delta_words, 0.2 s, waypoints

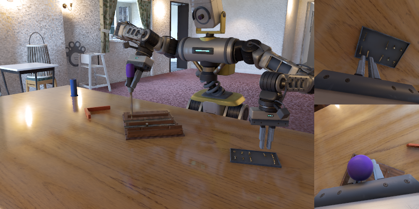R -107 202 1069, -38 86 -34, -66 0 75, 29. L 352 354 810, 0 100 0, -99 0 16, 11. Base. Camera 1151, 0 26 97, 100 0 0

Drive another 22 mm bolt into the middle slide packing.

R right 2 down 9 away 1 tipaway 0 close 29 L left 2 down 13 near 8 ccw 1 B500500500
